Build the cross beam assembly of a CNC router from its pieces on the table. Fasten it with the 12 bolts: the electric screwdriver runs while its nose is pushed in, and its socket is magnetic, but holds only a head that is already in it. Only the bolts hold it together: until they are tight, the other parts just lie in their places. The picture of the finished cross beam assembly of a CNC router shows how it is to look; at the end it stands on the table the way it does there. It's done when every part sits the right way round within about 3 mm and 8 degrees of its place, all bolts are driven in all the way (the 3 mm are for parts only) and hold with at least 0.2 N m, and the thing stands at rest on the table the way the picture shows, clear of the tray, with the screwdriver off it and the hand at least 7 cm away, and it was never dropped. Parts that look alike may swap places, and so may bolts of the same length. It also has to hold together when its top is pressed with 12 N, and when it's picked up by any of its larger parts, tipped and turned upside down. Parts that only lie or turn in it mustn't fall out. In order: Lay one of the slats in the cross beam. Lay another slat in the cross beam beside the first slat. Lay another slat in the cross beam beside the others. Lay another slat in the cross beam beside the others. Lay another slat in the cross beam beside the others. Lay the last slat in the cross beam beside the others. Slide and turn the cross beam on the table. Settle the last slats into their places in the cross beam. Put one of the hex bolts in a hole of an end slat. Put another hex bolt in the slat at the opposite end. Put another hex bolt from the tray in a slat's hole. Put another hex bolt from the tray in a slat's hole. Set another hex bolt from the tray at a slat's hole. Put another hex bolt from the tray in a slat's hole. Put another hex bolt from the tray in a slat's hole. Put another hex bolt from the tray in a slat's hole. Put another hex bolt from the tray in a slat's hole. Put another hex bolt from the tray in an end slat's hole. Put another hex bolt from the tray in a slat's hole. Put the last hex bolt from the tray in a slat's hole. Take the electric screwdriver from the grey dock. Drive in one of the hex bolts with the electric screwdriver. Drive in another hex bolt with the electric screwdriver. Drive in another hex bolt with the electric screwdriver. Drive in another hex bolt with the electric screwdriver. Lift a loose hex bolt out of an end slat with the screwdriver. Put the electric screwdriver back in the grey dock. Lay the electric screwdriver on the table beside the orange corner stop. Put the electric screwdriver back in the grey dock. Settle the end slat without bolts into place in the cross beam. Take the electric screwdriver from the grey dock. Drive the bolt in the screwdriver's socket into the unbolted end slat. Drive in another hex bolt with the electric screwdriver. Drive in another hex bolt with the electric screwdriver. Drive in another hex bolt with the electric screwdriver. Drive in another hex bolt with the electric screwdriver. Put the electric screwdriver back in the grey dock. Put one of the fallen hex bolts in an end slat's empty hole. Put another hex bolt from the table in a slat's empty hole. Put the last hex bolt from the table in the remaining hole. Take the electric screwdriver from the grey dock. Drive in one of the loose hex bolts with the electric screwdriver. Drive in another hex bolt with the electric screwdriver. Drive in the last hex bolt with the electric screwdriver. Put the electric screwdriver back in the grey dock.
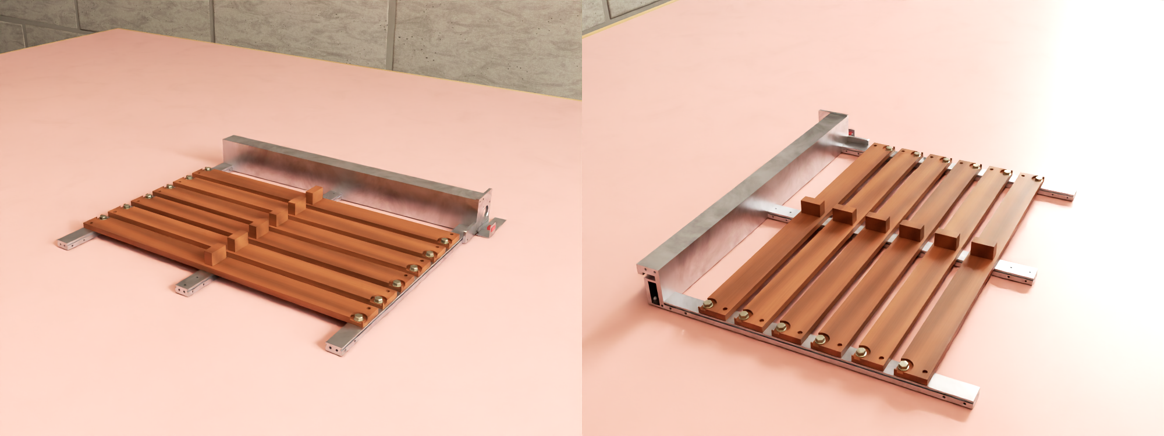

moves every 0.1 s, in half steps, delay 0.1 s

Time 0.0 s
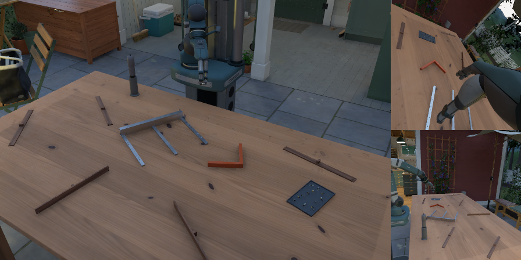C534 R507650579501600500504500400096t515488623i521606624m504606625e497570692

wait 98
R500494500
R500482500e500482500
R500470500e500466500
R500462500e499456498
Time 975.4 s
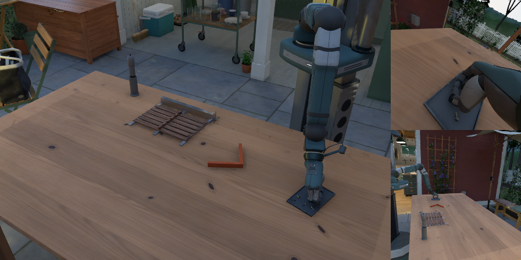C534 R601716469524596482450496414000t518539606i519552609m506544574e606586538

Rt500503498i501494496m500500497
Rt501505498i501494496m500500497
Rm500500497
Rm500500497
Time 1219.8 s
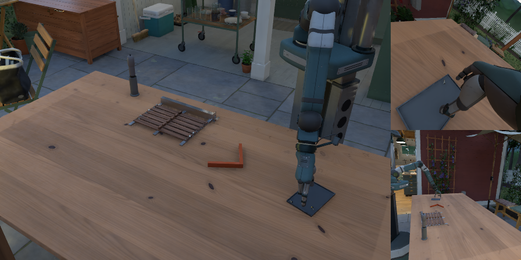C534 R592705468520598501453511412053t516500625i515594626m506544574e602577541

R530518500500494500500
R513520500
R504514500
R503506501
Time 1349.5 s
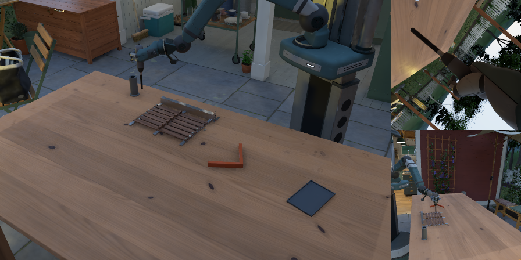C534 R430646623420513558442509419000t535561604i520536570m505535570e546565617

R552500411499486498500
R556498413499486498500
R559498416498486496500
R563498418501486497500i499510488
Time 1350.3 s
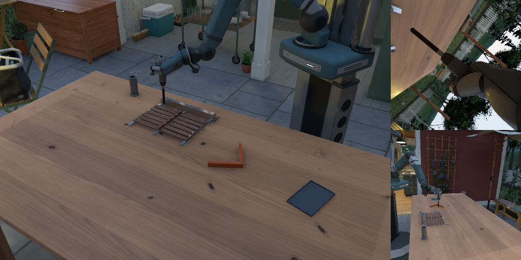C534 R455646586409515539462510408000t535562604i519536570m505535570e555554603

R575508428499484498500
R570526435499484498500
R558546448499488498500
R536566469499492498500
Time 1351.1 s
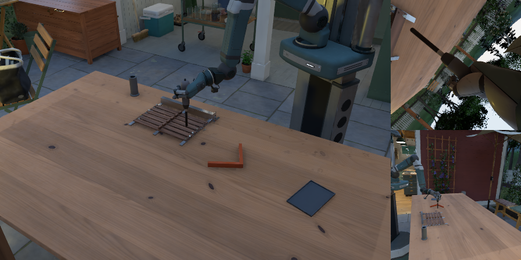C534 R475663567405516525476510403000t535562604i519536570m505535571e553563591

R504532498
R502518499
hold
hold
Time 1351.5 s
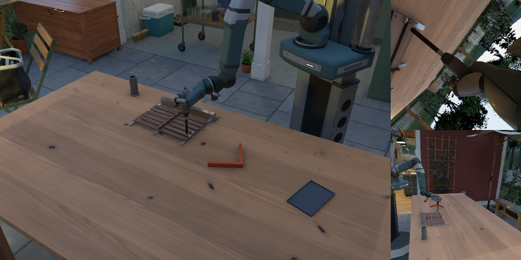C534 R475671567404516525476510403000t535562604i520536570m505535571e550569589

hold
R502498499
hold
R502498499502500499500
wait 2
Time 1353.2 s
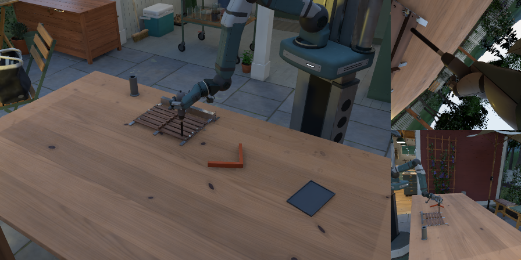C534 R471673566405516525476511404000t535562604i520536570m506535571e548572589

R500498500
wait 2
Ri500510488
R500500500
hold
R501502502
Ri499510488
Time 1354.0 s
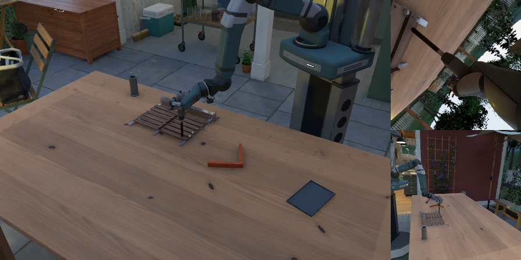C534 R471674566405516525476511404000t535562603i520536570m506535571e548573589

R502502499
R502502499
R500502500
hold
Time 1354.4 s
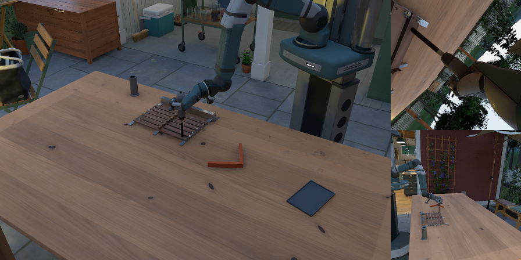C534 R471674566405516525476511403000t535562603i520536570m506535571e548573589

hold
R502500499
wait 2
R500500500
hold
R500500500
R502502499
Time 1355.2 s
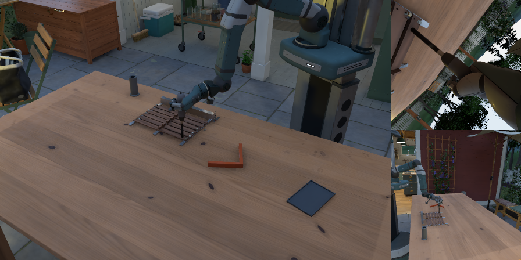C534 R471675566405516525476511403000t535562603i520536570m505535571e547574589

hold
hold
R500502500i500510487
R500500500
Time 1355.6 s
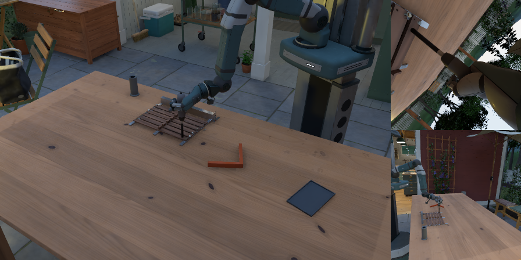C534 R471675566405516525476511403000t535562603i519536570m505535570e547574589

hold
R500500500500500500500
hold
hold
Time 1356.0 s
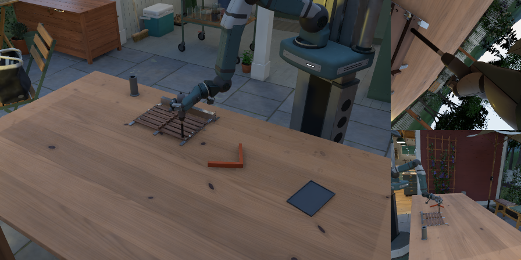C534 R471675566405516525476511403000t535562603i519536570m505535570e548574589

Ri501510488
hold
hold
R504492503
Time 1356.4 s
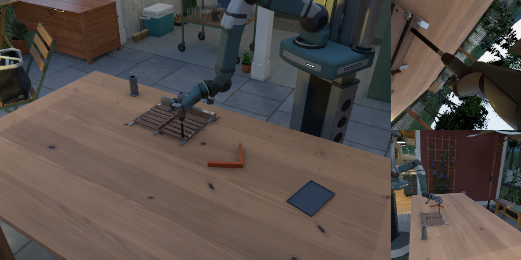C534 R471675566405516525476511403000t535562603i520536570m505535570e548574589

R509478504498500501500
R517472507
R523484508
R520496507
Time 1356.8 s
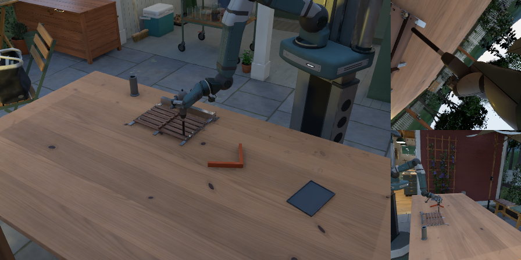C534 R473672567404516525476510403000t535562603i520536570m506535570e549570589

hold
R503498501500500500500
Ri500510488
Rm499509486
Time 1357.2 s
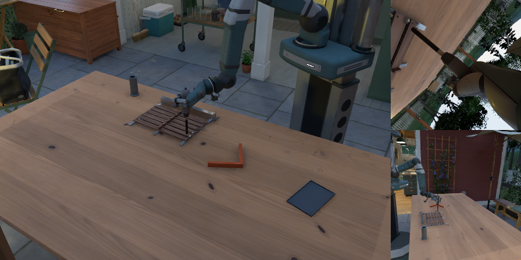C534 R476671567404515525476510403000t535562603i520536570m506535570e549569589

R500500500
hold
hold
hold
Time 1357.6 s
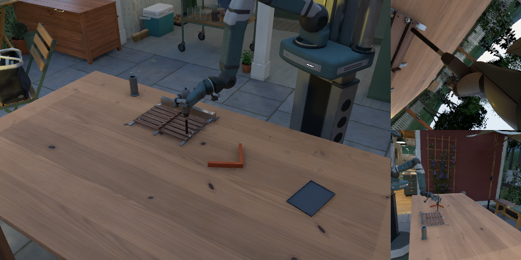C534 R476671567404515525476510403000t535562603i520536570m505535570e549570589

hold
Ri499510488m500509486
hold
hold
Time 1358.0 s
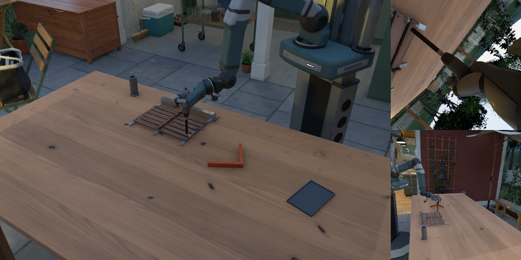C534 R476671567404515525476510403000t535562603i520536570m505535570e549570589

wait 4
Ri500510487
hold
R499498498
R494500485500498500500
R491504471500496500500
R492508473502496499500m501509486
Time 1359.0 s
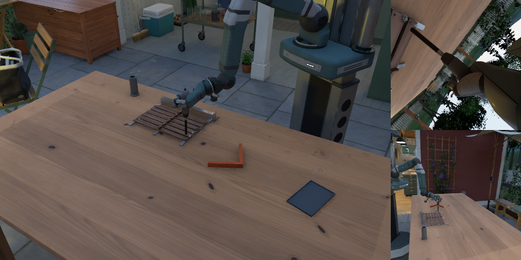C534 R475671565404515524477510403000t535562603i519536570m505535570e549570589

R497510481i501510488
R500508491500498500500
R500504496
R502504499
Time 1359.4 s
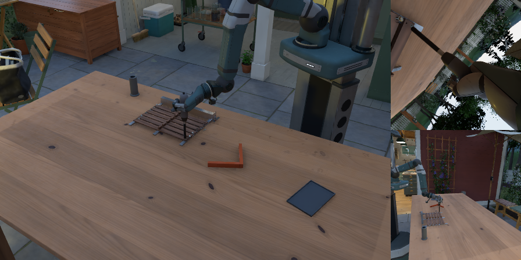C534 R474673562404514522479511403000t535562603i520536570m506535570e549573587

hold
hold
R500502500m499509486
hold
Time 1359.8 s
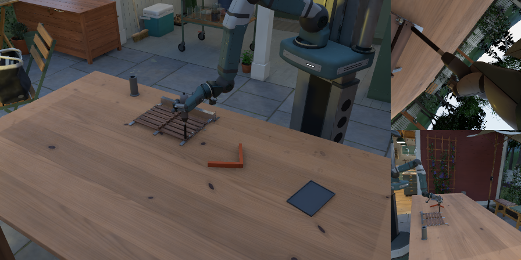C534 R474674562404515522479511403000t535562603i520536570m506535570e549573587

hold
R501502502500500500500
hold
Ri500510488
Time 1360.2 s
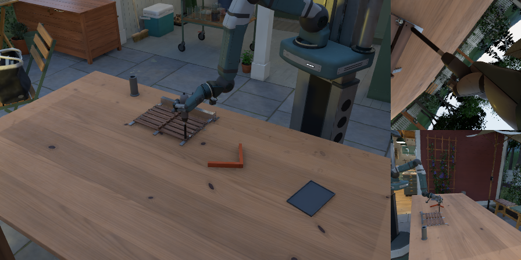C534 R474674562404515522479511403000t535562603i520536570m505535570e549573587

hold
R498502501
R496500500
R494500501
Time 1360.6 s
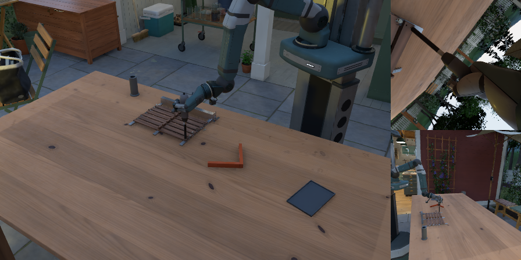C534 R474674562404515522479511403000t535562603i520536570m505535570e549573587

R493500499
R494500494
R500500491500498500500
R504500491500498500500
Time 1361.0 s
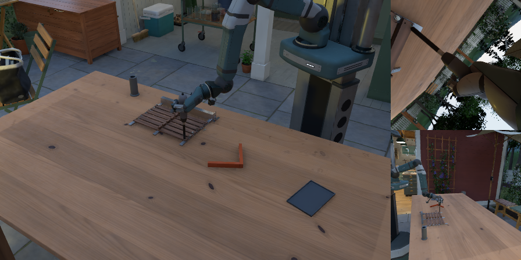C534 R473674561404515522479511403000t535562603i520536570m505535570e549573587

R510498497
R510498501
R506498506
R500500509m501509487
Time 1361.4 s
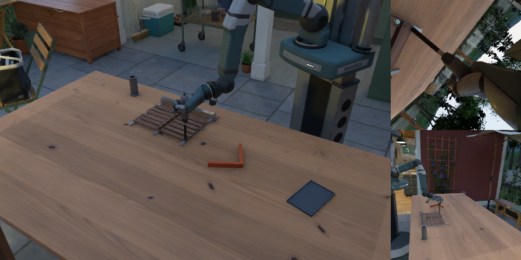C534 R474674561403515521480511403000t535562603i520536570m505535570e549573586

R497498506
R494498501499500498500
R495498496
R501498493
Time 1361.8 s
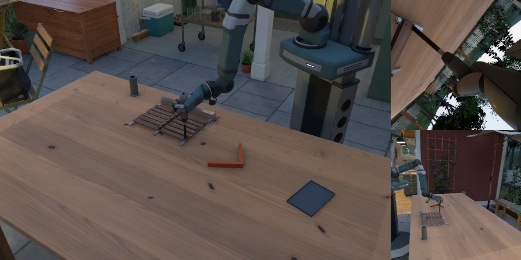C534 R473674561404515522479511403000t535562603i520536570m506535571e549573587

R503498496
R501500502m499509486
Ri499510488
hold
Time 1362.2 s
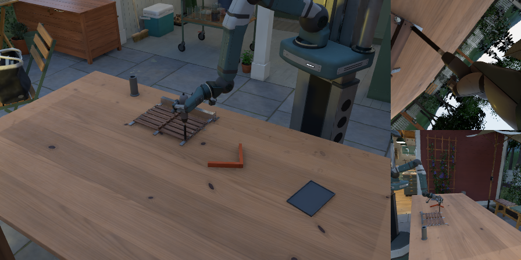C534 R473674561404515522480511403000t535562603i520536570m506535571e549573586

hold
hold
hold
hold
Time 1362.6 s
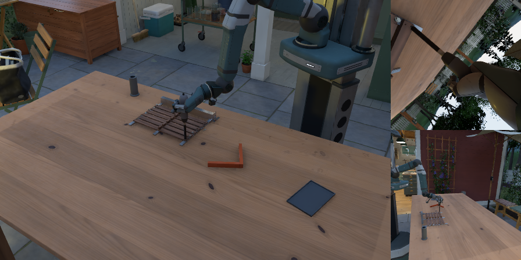C534 R473674561404515522480511403000t535562603i519536570m505535571e549573586

Ri500509488
hold
hold
hold
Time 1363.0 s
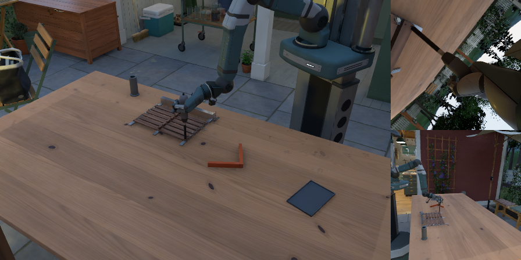C534 R473674561404515522480511403000t535562603i519536570m505535571e549573586

hold
Ri501509487
Rm501509486
hold
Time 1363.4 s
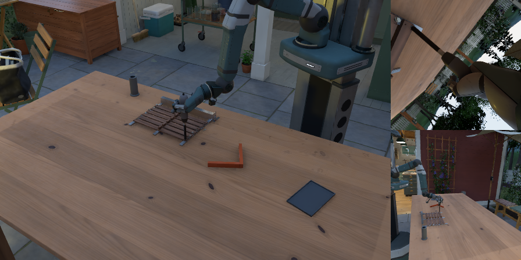C534 R473674561404515522480511403000t535562603i520536570m505535571e549573586

R499498498
Rm500509486
R499500498
hold
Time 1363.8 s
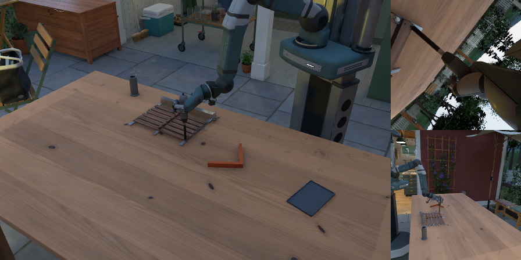C534 R473674561404515522480511403000t535562603i520536570m506535571e549573586

hold
R500502500
Ri500510488m499509486
hold
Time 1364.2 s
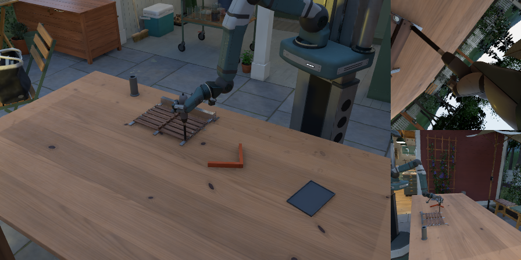C534 R473674561404515522480511403000t535562603i520536569m506535570e549573586

hold
hold
hold
hold
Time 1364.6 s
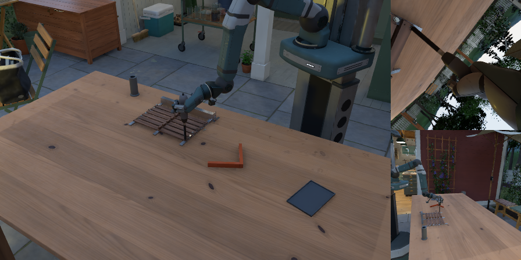C534 R473674561404515522480511403000t535562603i520536570m505535570e549573586

Rm500509486
hold
hold
R496500502
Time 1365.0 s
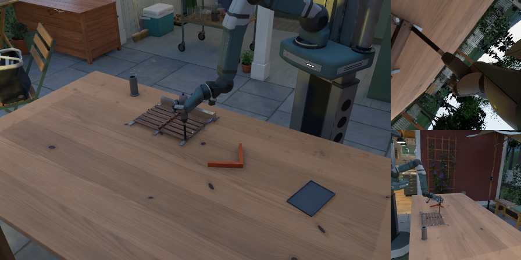C534 R473674561404515522480511403000t535562603i520536570m505535570e549573586

R493500504
R493500504
hold
R504500498
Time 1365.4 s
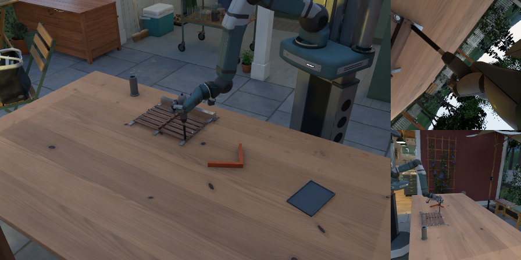C534 R472674561404515522479511403000t535562603i520536569m505535570e549573587

R512500496
R504500495m501509486
R494500497
R497500504
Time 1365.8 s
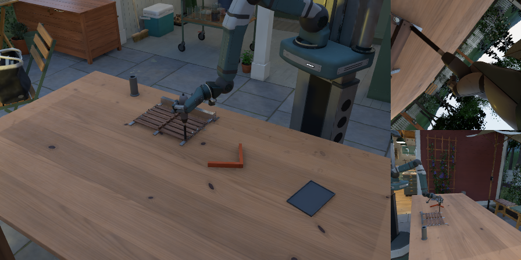C534 R473674560403515522480511403000t535562603i520536569m506535570e549573586

R505502509
R504502503
R499502494m500509486
R496502497
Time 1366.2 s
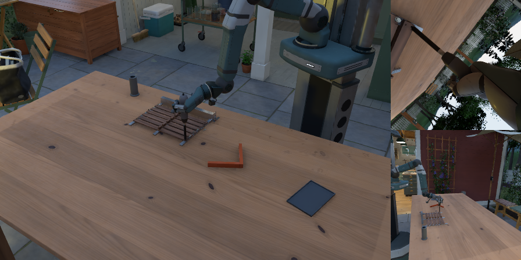C534 R473674561404515522480511403000t535562603i520536569m506535570e549573586

R497502506
R498502505
R502502499
Ri500510489m500509486
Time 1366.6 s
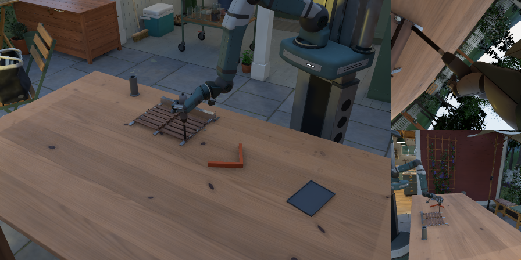C534 R473674561404515522480511403000t535562603i520536569m506535570e549573587

hold
hold
hold
hold
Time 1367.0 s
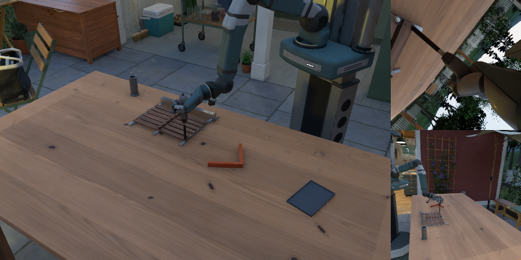C534 R473674561404515522480511403000t535562603i520536570m505535570e549573586

hold
hold
hold
hold
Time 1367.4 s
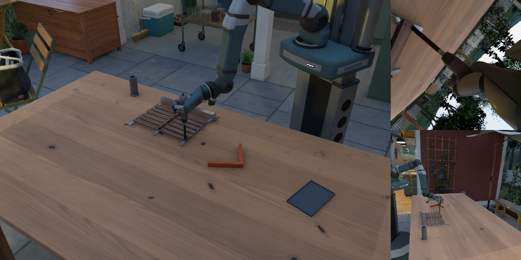C534 R473674561404515522480511403000t535562603i520536570m505535570e549573586

hold
hold
R500504500
R500506500
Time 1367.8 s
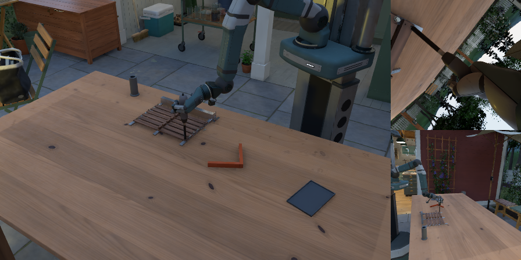C534 R473674561404515522480511403000t535562603i520536570m505535570e549573586

hold
hold
R501506502
hold
